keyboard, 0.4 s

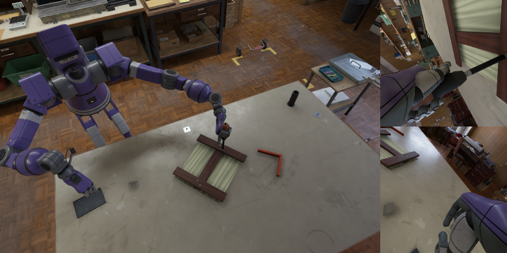R -497 947 387, -1 100 0, 84 1 -55, 4, tips 18 33 107, 18 61 108, 6 43 74, -10 41 66. L 171 938 639, 75 34 -56, 63 -10 77, 0, tips 65 -96 78, 21 -29 72, 5 -25 65, -11 -24 58. Base. Camera 1119, -4 79 61, 100 5 0

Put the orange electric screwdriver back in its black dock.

R> x1 L> r6 w1
